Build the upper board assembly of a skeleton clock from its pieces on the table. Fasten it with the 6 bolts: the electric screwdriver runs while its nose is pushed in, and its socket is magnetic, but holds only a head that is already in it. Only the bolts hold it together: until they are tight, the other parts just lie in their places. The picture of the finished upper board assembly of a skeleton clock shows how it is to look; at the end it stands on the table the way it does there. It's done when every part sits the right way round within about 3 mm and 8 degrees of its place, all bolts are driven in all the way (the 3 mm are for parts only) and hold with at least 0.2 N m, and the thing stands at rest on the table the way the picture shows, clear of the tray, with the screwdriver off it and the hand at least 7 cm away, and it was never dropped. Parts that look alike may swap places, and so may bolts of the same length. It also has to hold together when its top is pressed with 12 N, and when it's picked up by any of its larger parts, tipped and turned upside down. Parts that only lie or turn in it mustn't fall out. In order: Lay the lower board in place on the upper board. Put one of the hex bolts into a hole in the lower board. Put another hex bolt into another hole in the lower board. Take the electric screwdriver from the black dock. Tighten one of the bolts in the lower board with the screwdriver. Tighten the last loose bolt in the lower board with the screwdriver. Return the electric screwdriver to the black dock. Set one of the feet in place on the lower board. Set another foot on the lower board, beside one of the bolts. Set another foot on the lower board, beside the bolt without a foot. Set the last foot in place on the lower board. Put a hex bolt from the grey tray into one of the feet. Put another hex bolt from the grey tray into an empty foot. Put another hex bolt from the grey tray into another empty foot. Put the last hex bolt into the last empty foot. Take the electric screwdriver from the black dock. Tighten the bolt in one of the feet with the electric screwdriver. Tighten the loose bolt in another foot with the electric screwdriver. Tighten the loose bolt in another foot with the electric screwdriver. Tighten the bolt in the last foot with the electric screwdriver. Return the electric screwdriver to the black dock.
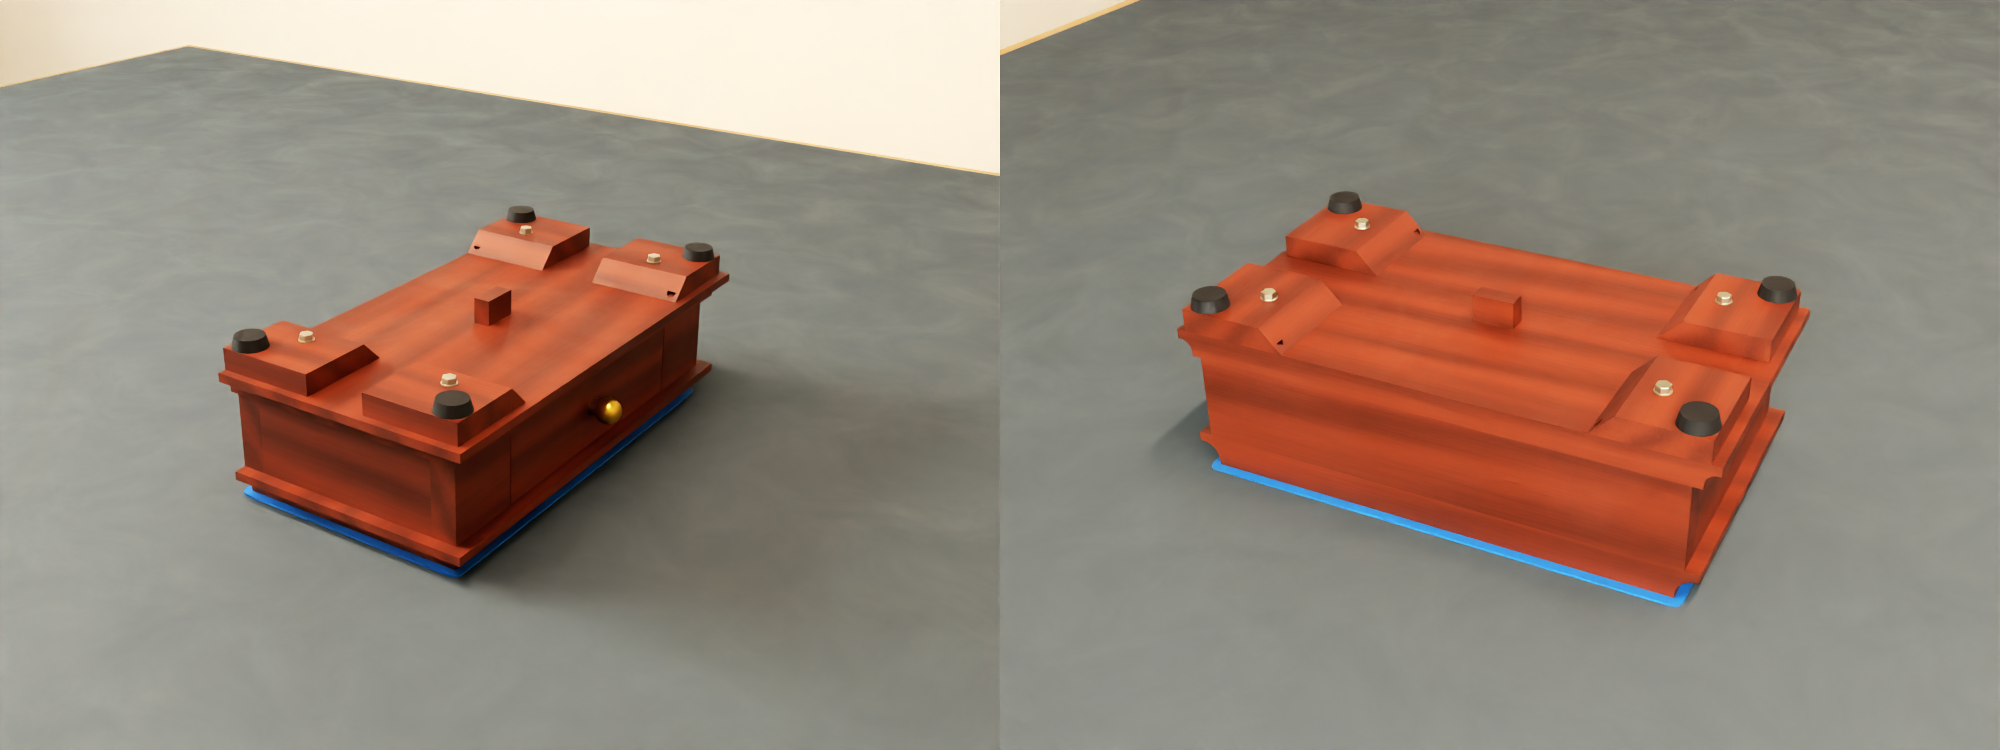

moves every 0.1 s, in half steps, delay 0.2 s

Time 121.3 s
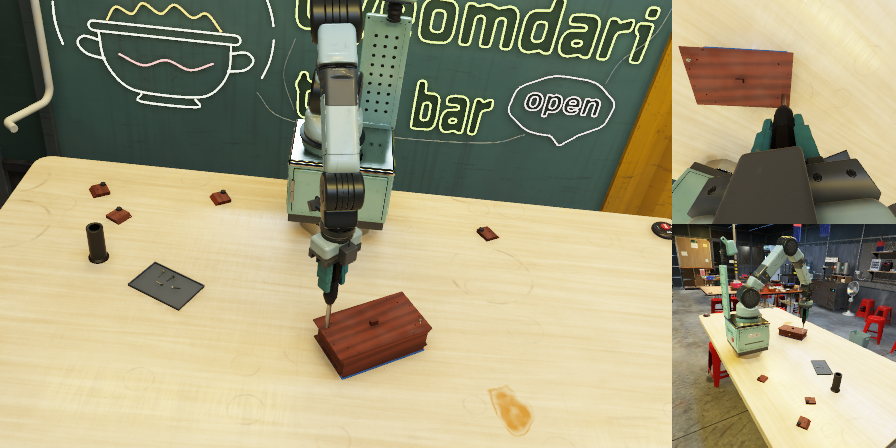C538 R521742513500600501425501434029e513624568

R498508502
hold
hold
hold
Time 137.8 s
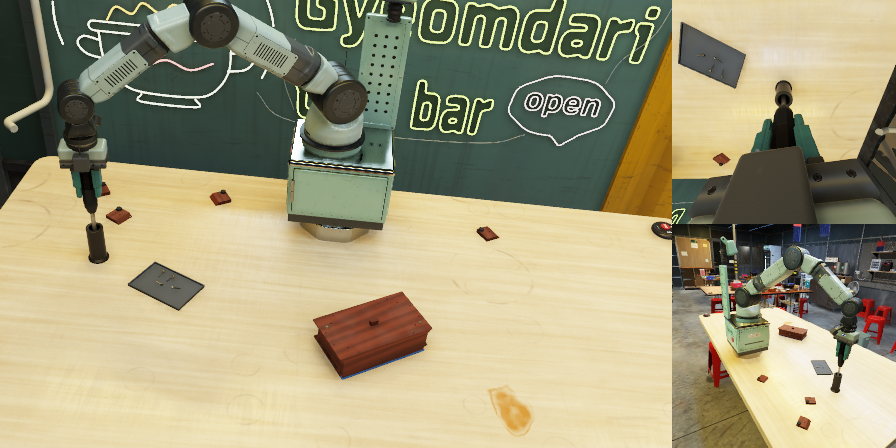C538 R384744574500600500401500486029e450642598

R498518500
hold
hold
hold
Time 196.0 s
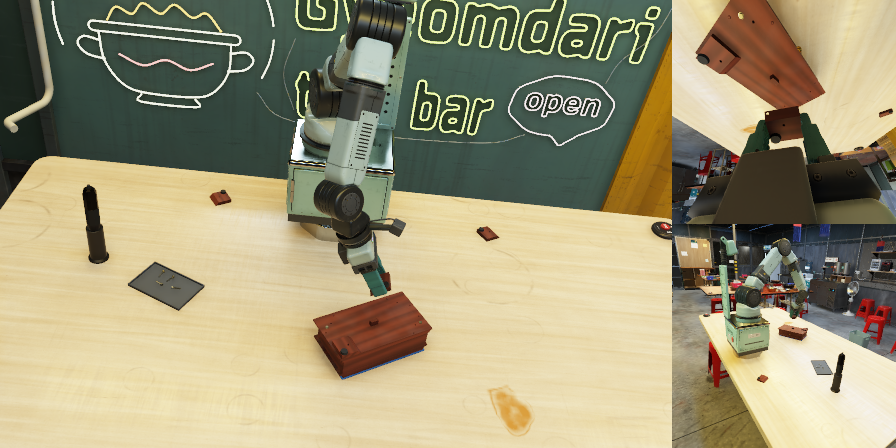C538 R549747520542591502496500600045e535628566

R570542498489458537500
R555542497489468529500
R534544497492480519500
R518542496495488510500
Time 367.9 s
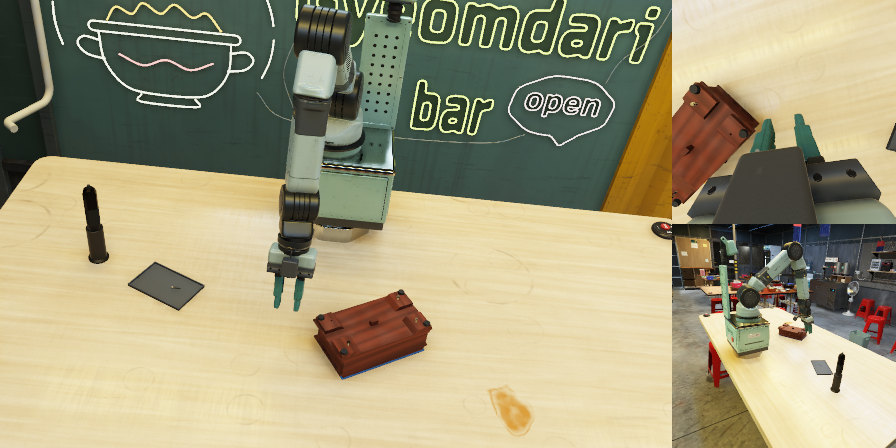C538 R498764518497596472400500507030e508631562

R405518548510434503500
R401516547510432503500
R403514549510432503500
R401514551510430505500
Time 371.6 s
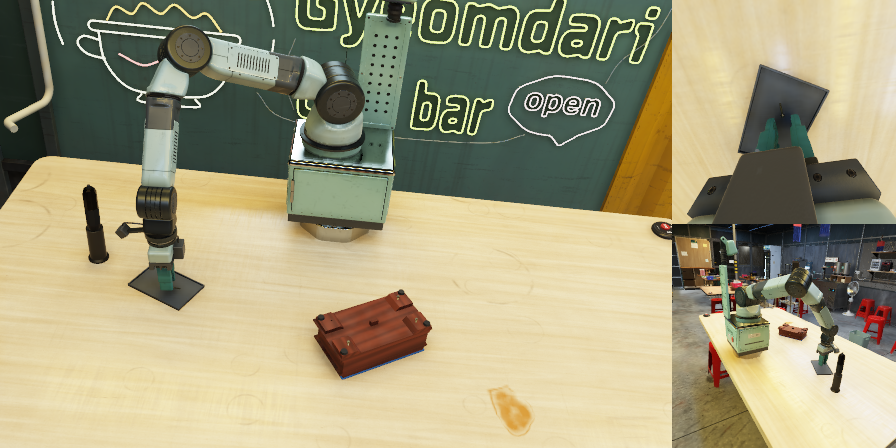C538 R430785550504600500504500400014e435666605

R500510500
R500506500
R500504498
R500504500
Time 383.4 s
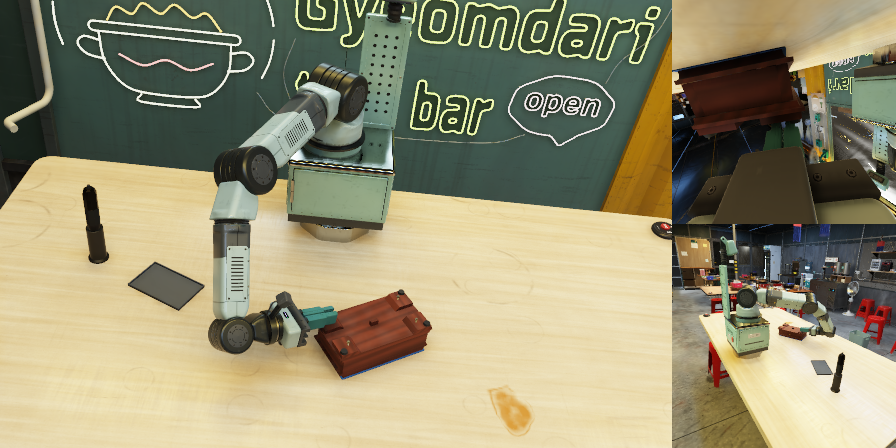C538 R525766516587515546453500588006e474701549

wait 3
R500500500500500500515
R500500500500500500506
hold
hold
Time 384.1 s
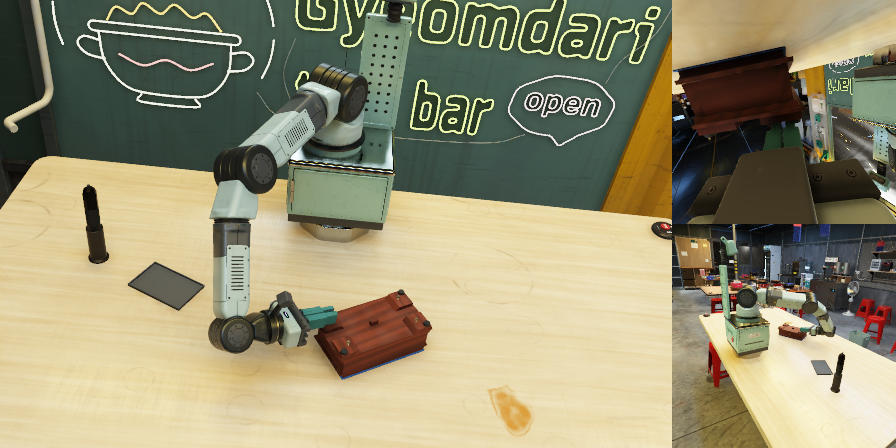C538 R525766516587516546453500588010e474701549

hold
hold
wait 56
R500494500
R500480500
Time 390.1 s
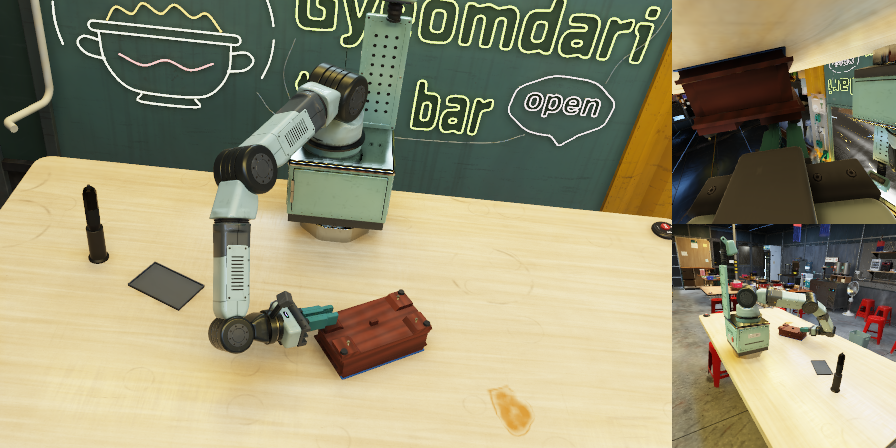C538 R525766516587516546453500588012e474701549

R494464501500500502540
R477446508497502506500
R458440518495504512500
R437450530490504517500
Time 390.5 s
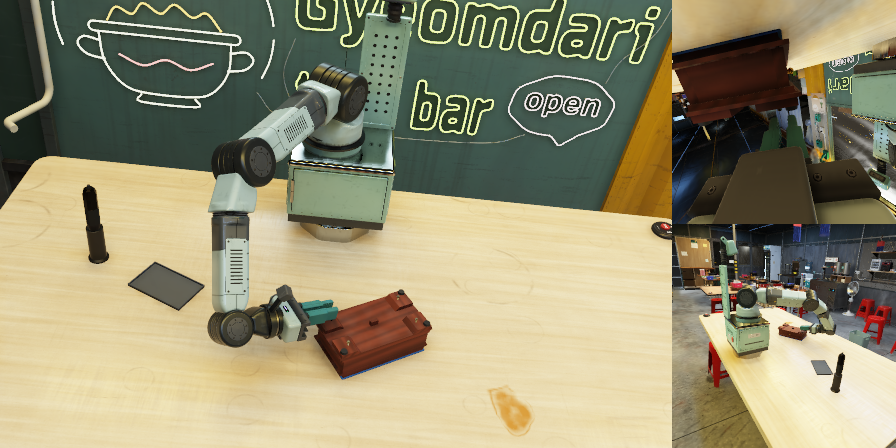C538 R524761517587517546453500588013e473697549

R422462539488506521500
R410470542488506525500
R408476542490506525500
R404480541490506525500
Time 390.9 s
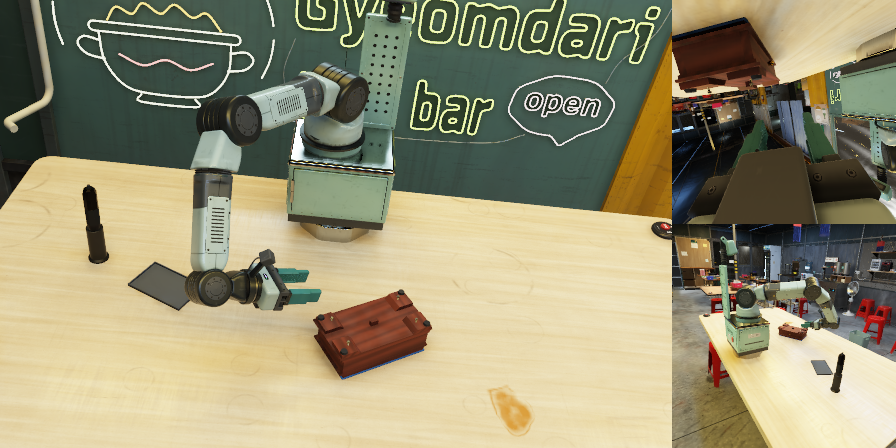C538 R510751523586531541457500590052e465678556

R404484537490506525500
R402484537489506527500e479444550
R402484539491506527500
R406484542492506525500
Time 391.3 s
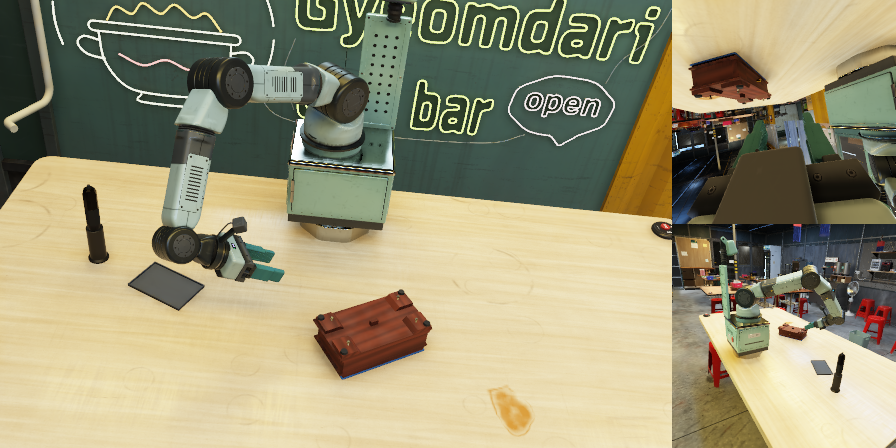C538 R490747531580550533462500592052e460662566

R406482544492506525500
R406482544491506527500
R406480542491506527500
R404478539491506527500
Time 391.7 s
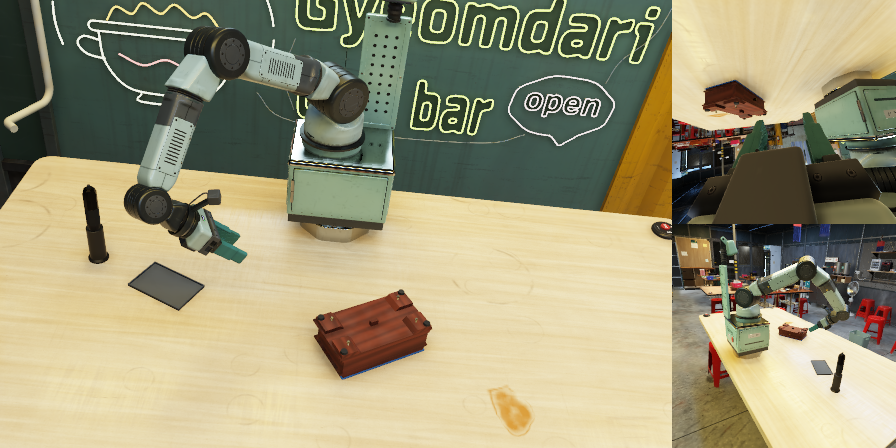C538 R470744540571566526466500594052e457651577

R400476541491506527500
R400474541491506527500
R400476541493506528500e498472542
R400478541493506528500
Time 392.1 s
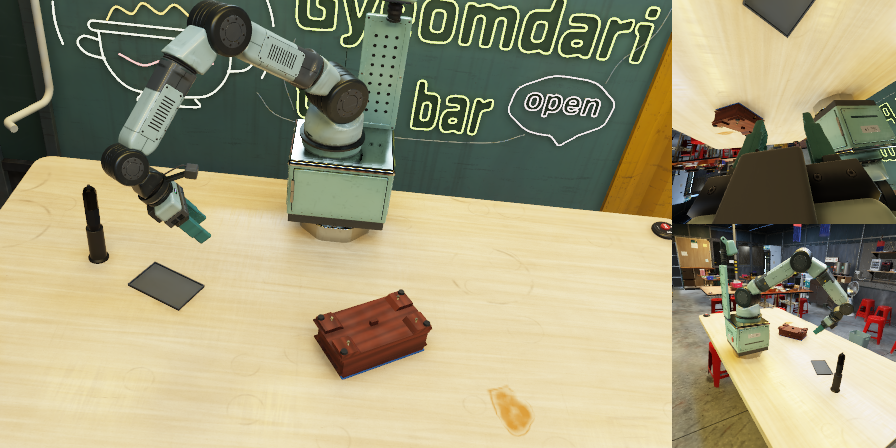C538 R450739548558580518471500596052e457642586

R400480541493506528500
R402478541493506528500
R404478539493506528500
R400478541493508528500
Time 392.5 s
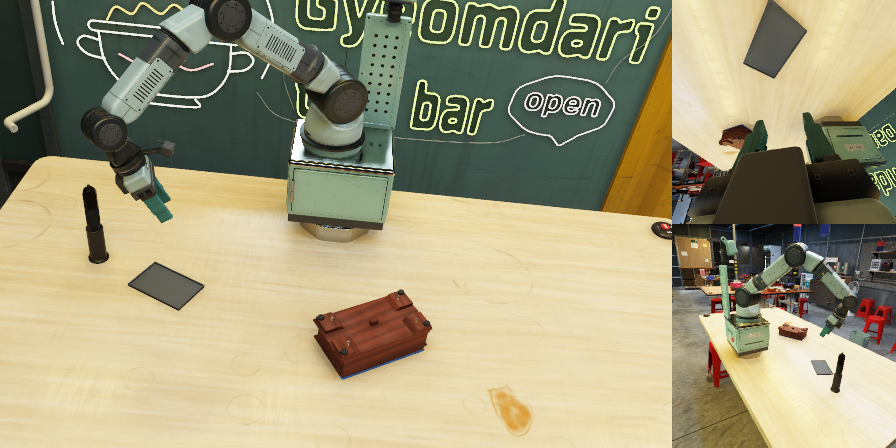C538 R428735556542590511475500597052e456637594

R398476541495508528500
R400478541495506528500
R404480543495506528500
R406488542495506528500
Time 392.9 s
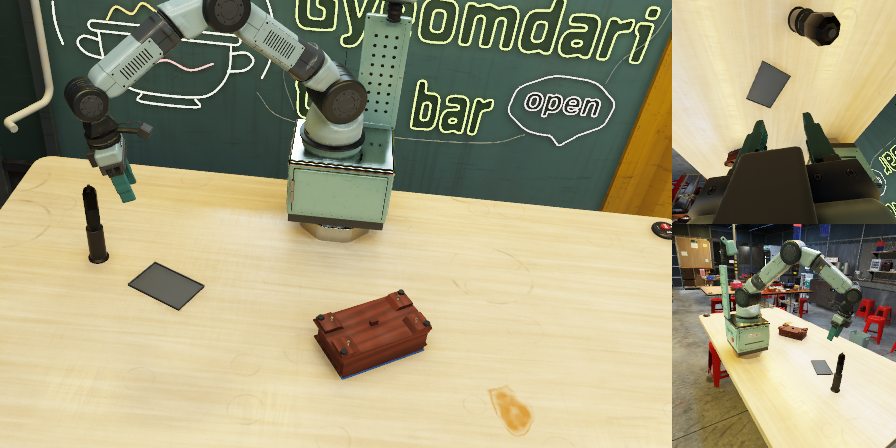C538 R407730564524597505480500598052e455635599

R412500536498506526500e484508523
R429516530498506520500
R452524518497504514500
R475528510
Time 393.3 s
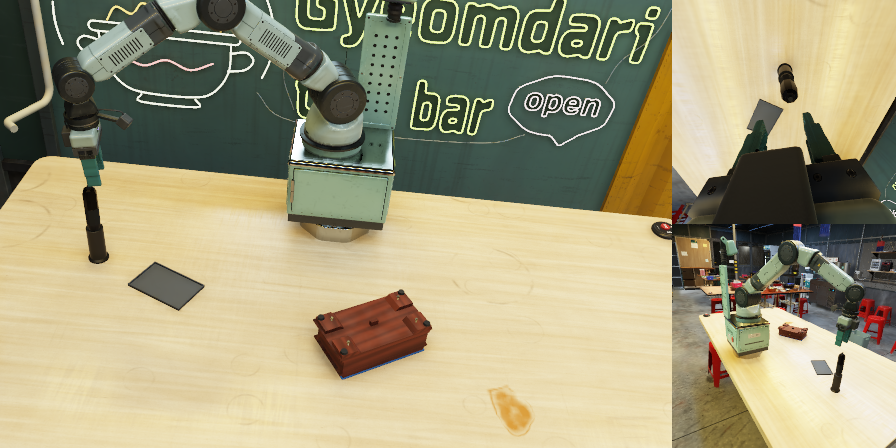C538 R388728572506600501485499599052e453636604

R491522505500500504500
hold
hold
R500500498
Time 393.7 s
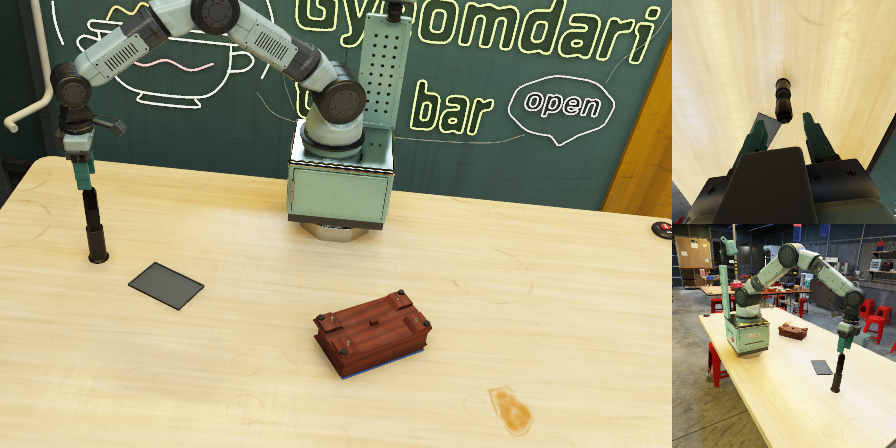C538 R384733574501600500486500599052e450639605

hold
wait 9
R500502502500500500503
R500512502500502500500
R498526502500504500500
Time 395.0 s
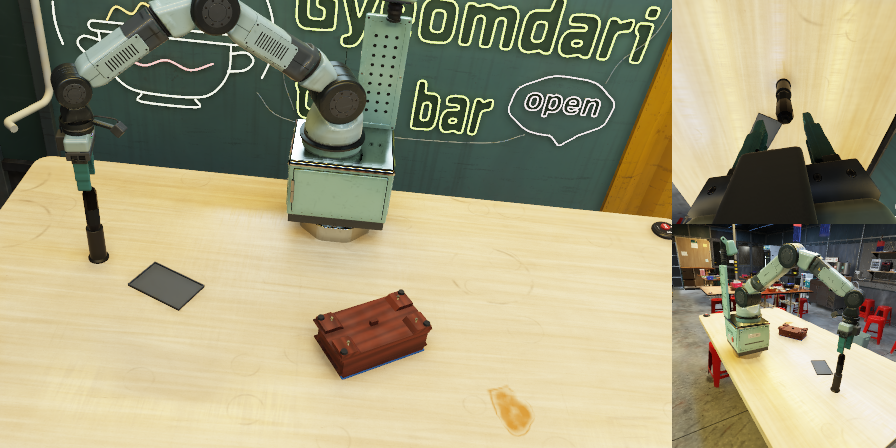C538 R384733574501600500486500599052e450639605

R498542500500504500495
R500554498
R502558498500502500500
R502558498
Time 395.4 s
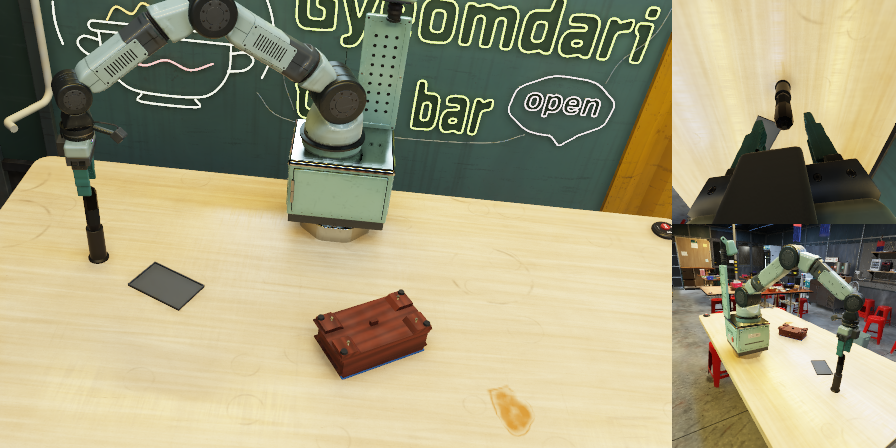C538 R383738574501600500488500599055e449641604

R500554498
R502550498
R500538500
R500526500
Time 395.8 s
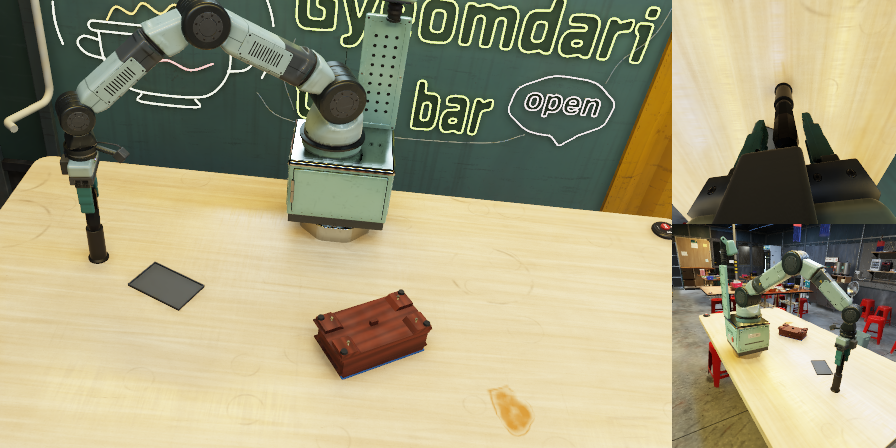C538 R384750574501600500489500599050e445646602

R500514500
hold
hold
R500498500500500500460
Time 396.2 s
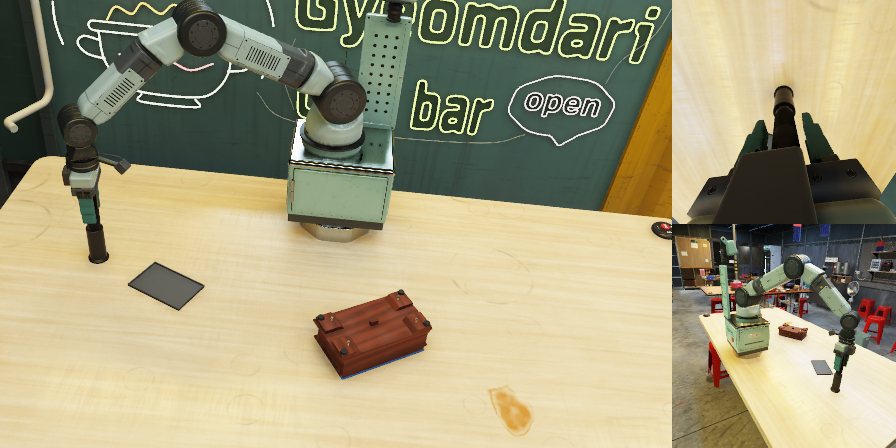C538 R384756574501600500489500599050e444650602

R500498500500500500460
R498500500500500500460
R500500500500500500461
hold
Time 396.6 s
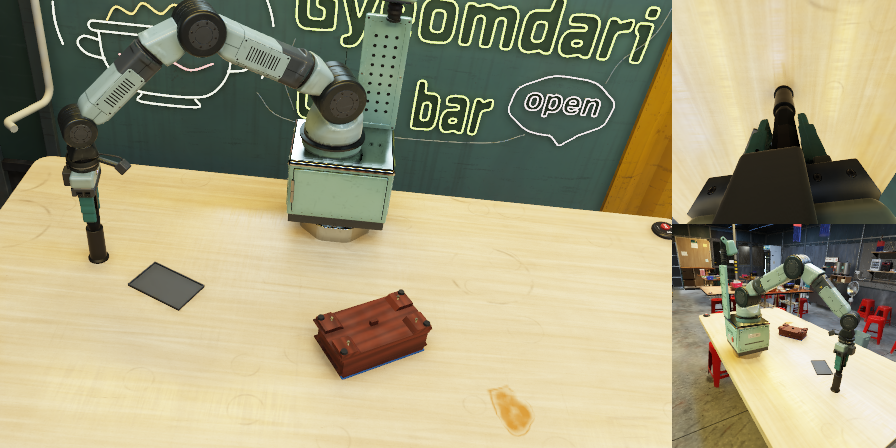C538 R384756574501600500489500599032e444649602

hold
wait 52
R500490498
R500474498
R500446498
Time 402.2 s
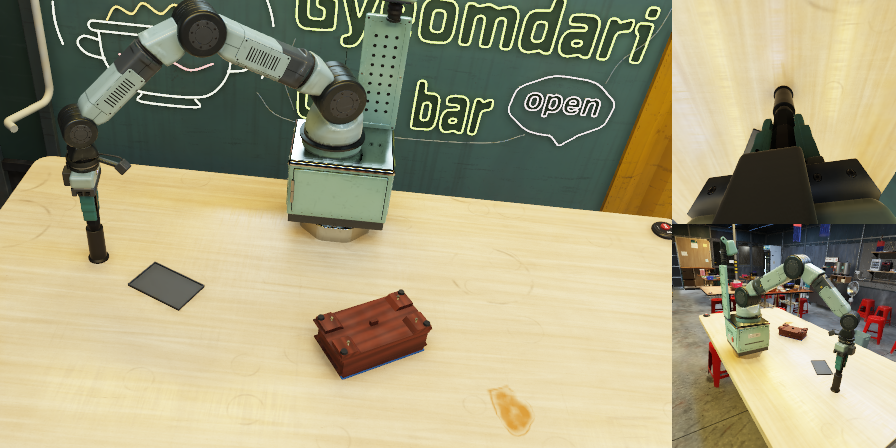C538 R384756574501600501489499599029e444649601

R498418500
R498396502
R500388504
R519400492500498500500
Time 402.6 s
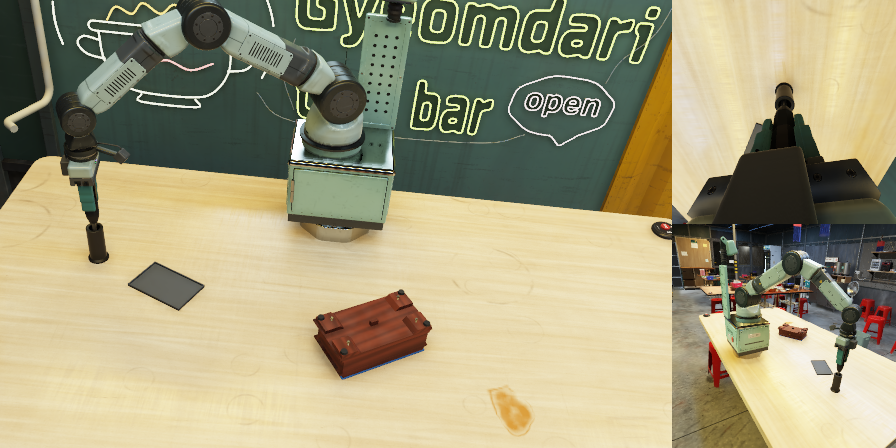C538 R384746574501600500489500599029e447644602

R547416472500494500500
R572444454500490500500
R585468452500488500500e553452493
R591486448500488500500
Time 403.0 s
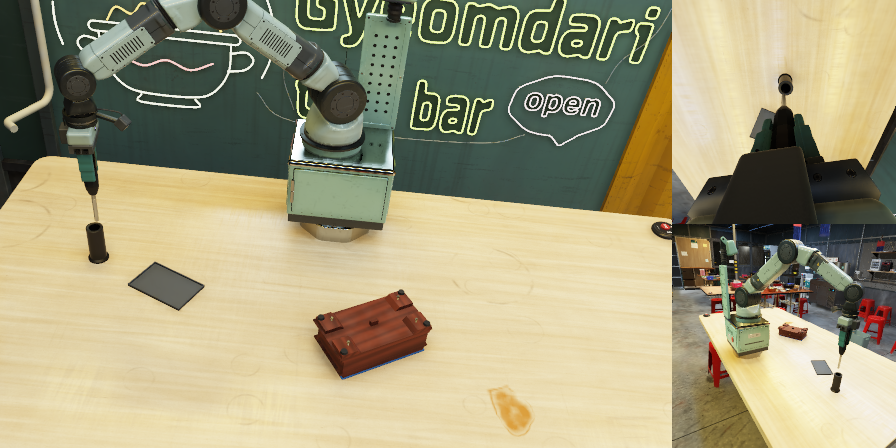C538 R388726571501600500487500599029e455633604

R593492444500486500500
R595498445500486498500
R595500447500486498500
R593500448500488500500
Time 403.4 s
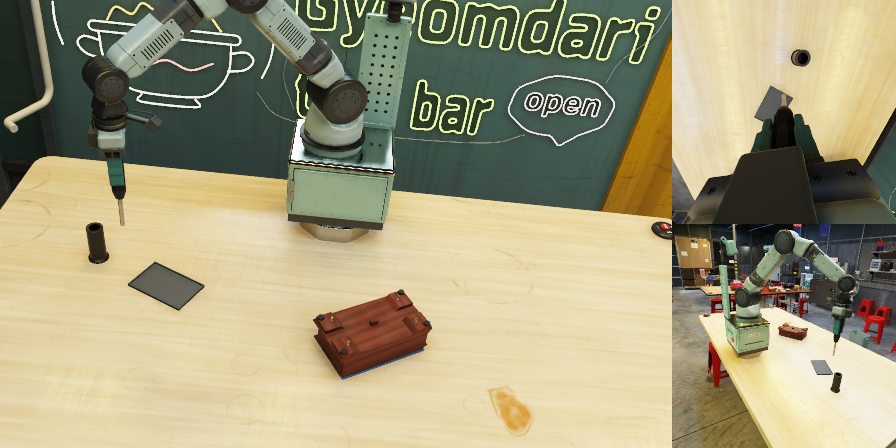C538 R407722561500600500478500598029e467624601

R591498446500488500500
R593498446500486500500
R595498445500486500500
R593498446500488498500e531488487
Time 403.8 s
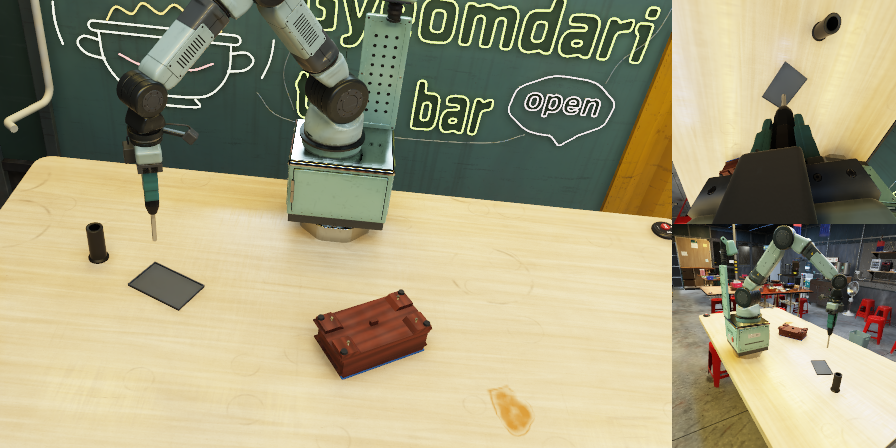C538 R427722550500600501469500595029e476619598

R595496445500488498500
R593496446500486500500
R595496445500486500500
R595496447500486500500
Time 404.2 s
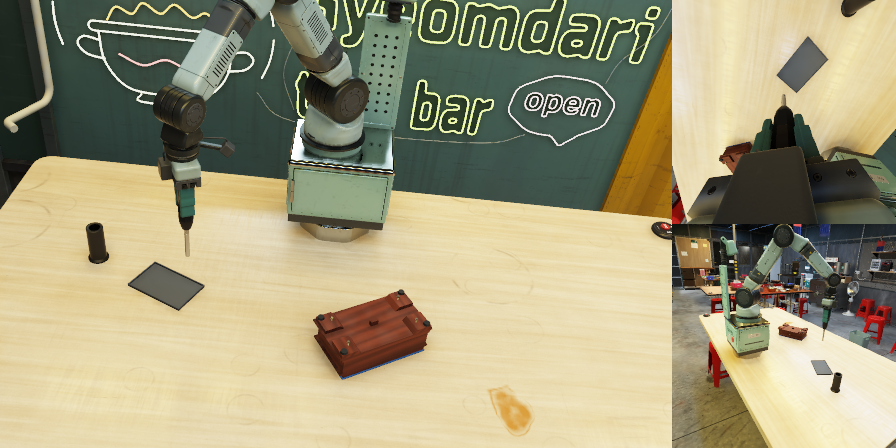C538 R447722539501600501460499592029e484616595

R595496445500486500500
R596496443500486500500
R595498445500488498500
R593498446500488498500
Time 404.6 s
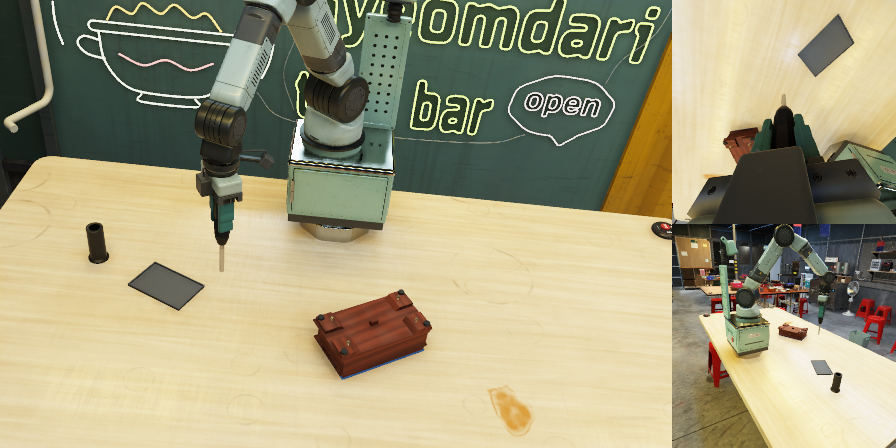C538 R466721528500600501451499587029e491615590

R595498447498486500500
R595498447498486500500e523512468
R591500448500488500500
R592500444500488500500
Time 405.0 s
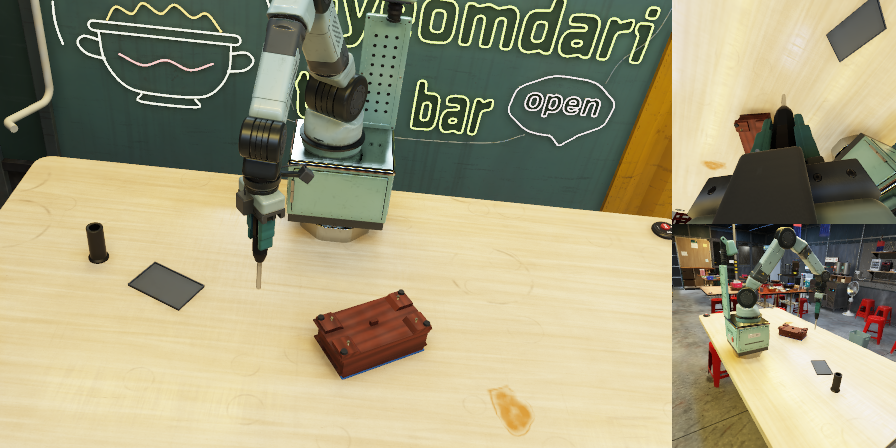C538 R487721516500600501443499582029e498617583

R593498444500486500500
R591500446500486498500
R587506448498488500500
R574518455498490500500
